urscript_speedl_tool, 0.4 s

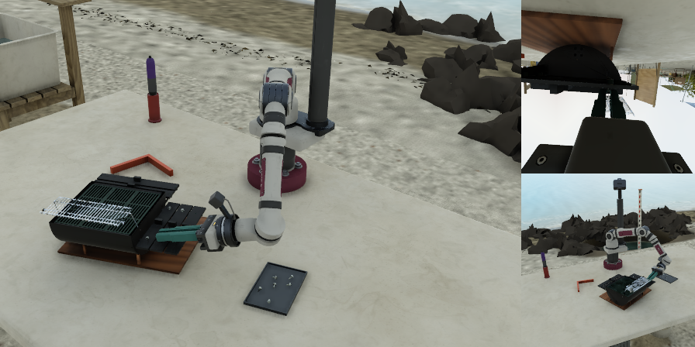R -201 743 1055, -94 25 24, -25 -2 -97, 6. Camera 839, 1 49 87, 100 -1 0

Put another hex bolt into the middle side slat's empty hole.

speedl(in_tool([0.009, -0.002, 0.002, 0.00, 0.00, 0.00]), a=5)
rq_move(244)
